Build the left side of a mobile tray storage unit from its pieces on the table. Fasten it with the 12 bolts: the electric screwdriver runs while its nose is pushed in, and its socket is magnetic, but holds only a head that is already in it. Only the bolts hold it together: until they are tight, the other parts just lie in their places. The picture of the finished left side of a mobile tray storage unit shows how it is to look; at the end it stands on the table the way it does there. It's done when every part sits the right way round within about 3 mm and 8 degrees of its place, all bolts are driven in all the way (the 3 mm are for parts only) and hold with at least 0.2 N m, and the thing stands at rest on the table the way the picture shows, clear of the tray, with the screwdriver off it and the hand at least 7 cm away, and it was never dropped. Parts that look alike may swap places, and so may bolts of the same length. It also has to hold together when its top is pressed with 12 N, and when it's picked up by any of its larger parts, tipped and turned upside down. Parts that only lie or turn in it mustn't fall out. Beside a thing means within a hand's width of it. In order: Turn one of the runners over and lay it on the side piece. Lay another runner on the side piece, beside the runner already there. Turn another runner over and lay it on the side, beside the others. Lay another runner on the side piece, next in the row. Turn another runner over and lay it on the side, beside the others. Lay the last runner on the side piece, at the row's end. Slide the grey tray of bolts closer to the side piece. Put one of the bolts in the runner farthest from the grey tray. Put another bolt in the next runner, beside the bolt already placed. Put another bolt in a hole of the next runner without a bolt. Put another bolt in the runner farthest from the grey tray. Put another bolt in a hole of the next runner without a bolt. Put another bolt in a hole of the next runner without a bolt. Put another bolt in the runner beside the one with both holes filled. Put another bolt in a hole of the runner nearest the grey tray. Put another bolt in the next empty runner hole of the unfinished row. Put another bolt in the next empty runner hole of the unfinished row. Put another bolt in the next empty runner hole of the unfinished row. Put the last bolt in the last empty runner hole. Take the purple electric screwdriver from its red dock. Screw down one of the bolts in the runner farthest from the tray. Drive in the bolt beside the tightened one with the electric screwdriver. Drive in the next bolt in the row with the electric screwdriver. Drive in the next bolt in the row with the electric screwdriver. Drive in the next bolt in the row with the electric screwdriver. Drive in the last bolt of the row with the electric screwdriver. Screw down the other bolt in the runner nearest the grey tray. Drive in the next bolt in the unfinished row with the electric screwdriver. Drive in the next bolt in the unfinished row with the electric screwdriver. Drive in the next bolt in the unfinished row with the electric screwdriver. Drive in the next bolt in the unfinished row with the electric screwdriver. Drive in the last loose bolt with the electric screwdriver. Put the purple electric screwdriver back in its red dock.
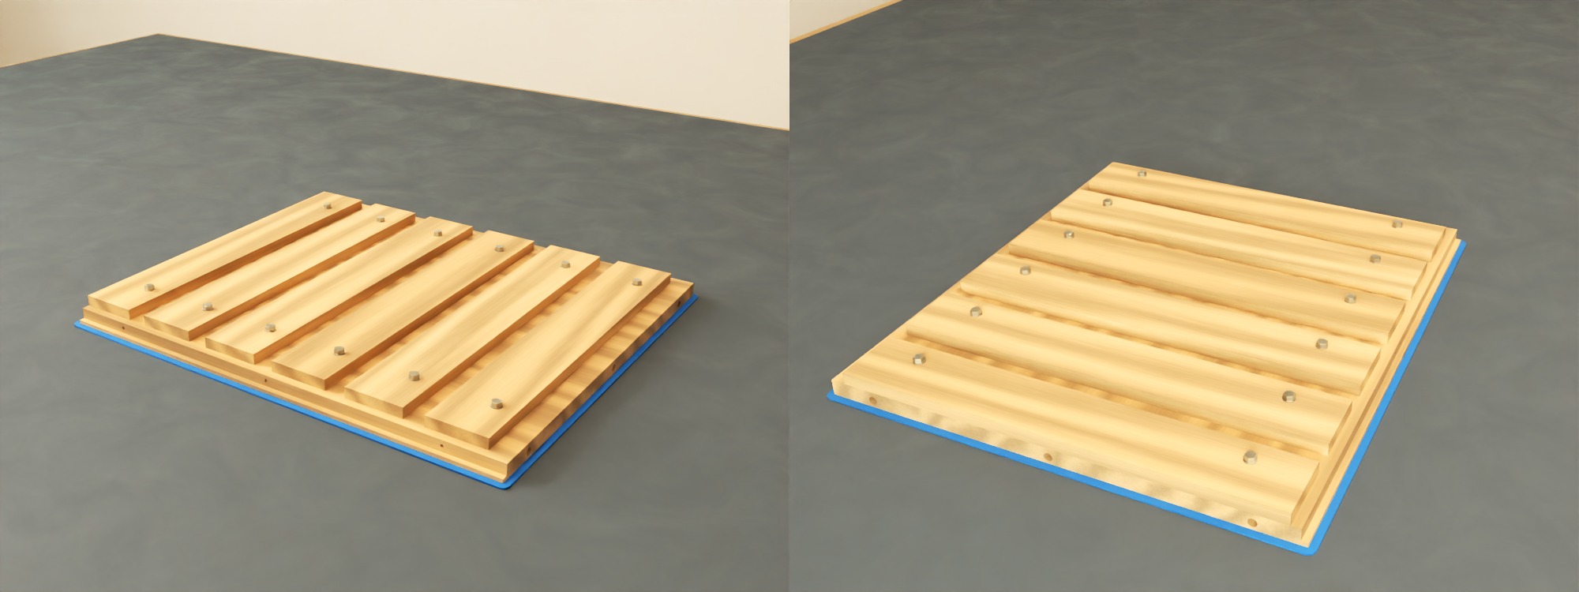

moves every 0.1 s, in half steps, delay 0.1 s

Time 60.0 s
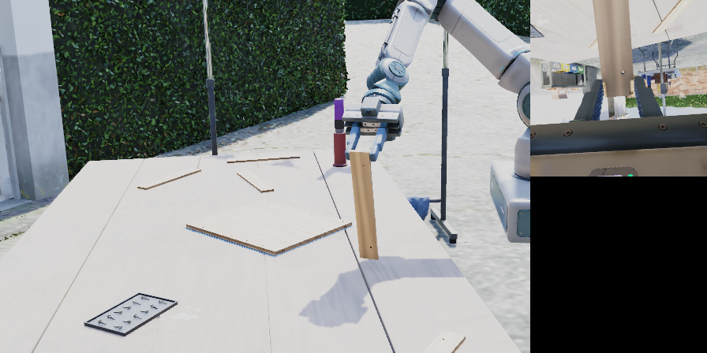C514 R539580594466549420592500461037e598513710

R522498530464486513500
R523506534464488513500
R524514537464488511500
R525522541463488509500
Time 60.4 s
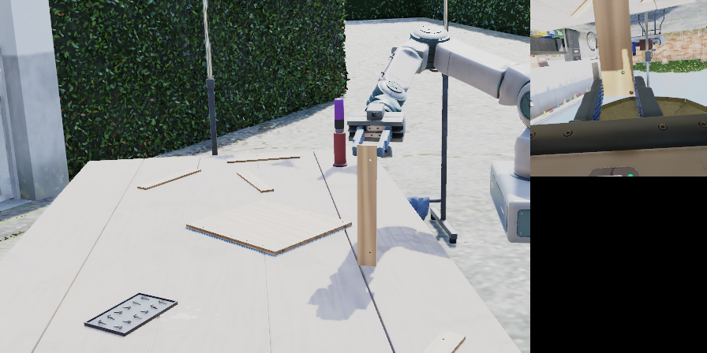C514 R543579600470524408595500470037e600548731

R523528550467490508509
R523530568479494505500
R525530583494498501500
R524532589508500498500
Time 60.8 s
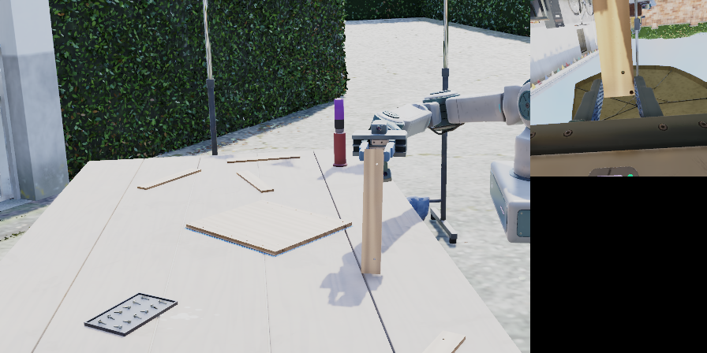C514 R548584611476502403597500476038e614588739

R523536585516500496500
R522540579525500492500
R520542573534498489500
R518542566540498488500
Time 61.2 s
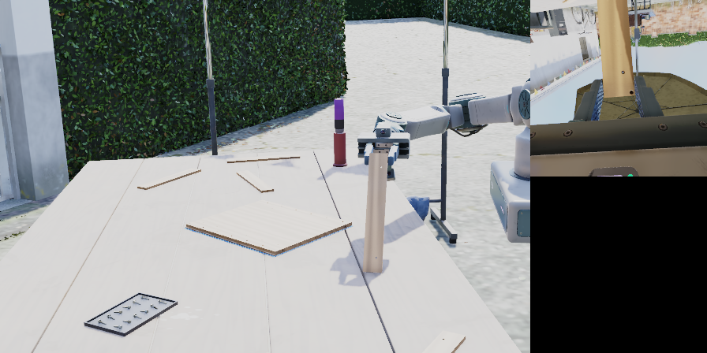C514 R553591628475511404597500475038e632587745

R514542558541500490500
R512542550539500490500
R511540543539500490500
R510540539540500488500
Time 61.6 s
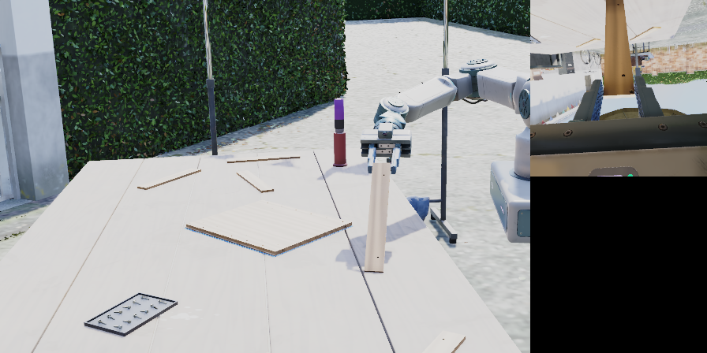C514 R556600640477538410597500475038e638565747

R509540535541500490500
R508540531541500490500
R504538526539500490500e466398463
R504538524539500490500
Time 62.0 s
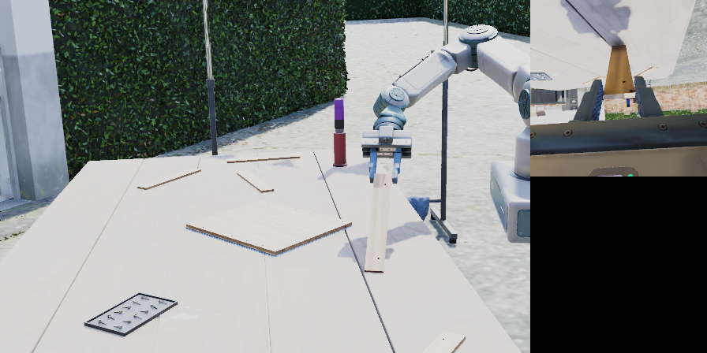C514 R558608647481563424597500475038e635543743

R505538521539500490500
R505538521541500490500
R504540517540500488500
R502540518540500488500
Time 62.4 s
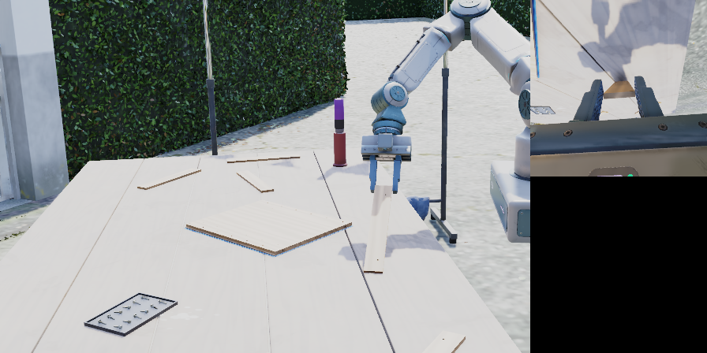C514 R559616652486582444597500475038e626523733

R502538516541500490500
R504538516541500490500
R505542513539500490500
R504548516539500490500e420466400
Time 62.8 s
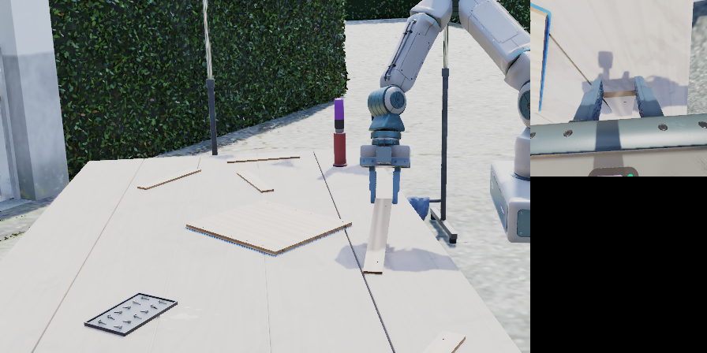C514 R559624655492595468597500475038e612507715

R504554516537500491500
R503556514533500492500
R502554510525500494500
R501546506516500496500
